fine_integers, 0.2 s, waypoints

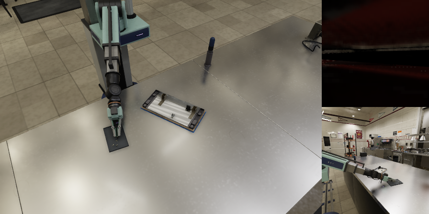R 735 -331 780, 85 -37 -37, 40 92 0, 6. Base. Camera 1359 -471 1647, -56 36 -74, 55 84 -1
73476,-33062,77973,3975,19212,-2746,641,0,0,0

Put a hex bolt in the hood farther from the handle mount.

73489,-32951,78273,3855,19266,-2840,675,0,0,0
